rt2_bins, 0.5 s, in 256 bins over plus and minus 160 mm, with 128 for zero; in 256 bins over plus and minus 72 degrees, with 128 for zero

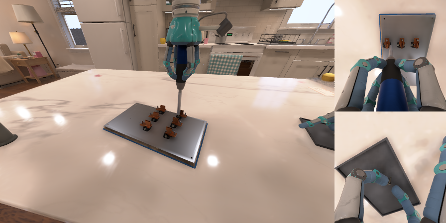R 459 -501 12, 0 0 -100, -99 17 0, 13, tips 0 -14 111, 96 0 109, 0 13 111, -94 0 110. L 492 -7 171, -1 -1 -100, -91 -40 1, 23, tips 0 20 121, 17 0 121, 0 -17 122, -20 0 122. Base. Camera 166 7 263, 83 7 -56, 8 -100 0

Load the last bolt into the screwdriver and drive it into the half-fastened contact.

0 128 128 123 128 128 128 228 128 128 128 128 128 128 128 128 128 128 128 128 128 128 125 128 128 128 237 128 128 128 128 128 128 128 128 128 128 128 128 128 128 128
